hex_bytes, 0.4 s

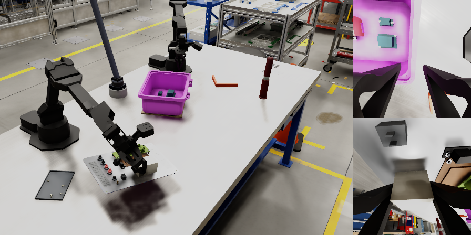R -101 753 907, 39 88 25, -55 0 84, 48. L 42 702 1698, 0 100 0, 13 0 99, 38. Camera 852, 2 52 86, 100 -3 0

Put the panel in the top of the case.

7F98487BA7FF8007FF6D67FF7FE7FC8008008006E5
